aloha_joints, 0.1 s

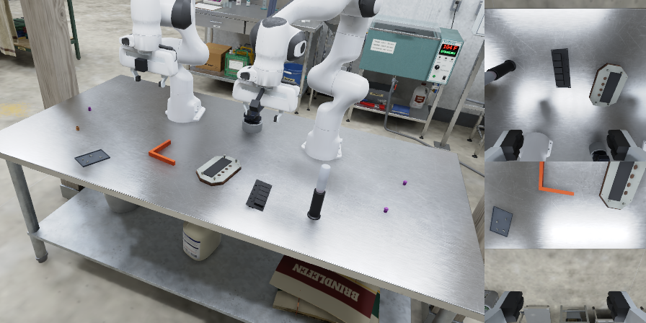R joints 12 -6 5 118 1 68 17, 560 -203 385, 1 0 -100, 0 100 0, 80. L joints 13 -8 6 125 1 63 19, 538 194 350, 0 0 -100, 0 -100 0, 80. Camera 1554 472 842, -80 -26 -54, -36 93 8
[0.232, -0.137, 0.100, 2.180, 0.015, 1.098, 0.324, 1.00, 0.216, -0.106, 0.088, 2.054, 0.010, 1.193, 0.299, 1.00]

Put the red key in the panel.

[0.230, -0.141, 0.097, 2.190, 0.015, 1.092, 0.319, 0.50, 0.213, -0.112, 0.085, 2.065, 0.010, 1.188, 0.294, 0.50]
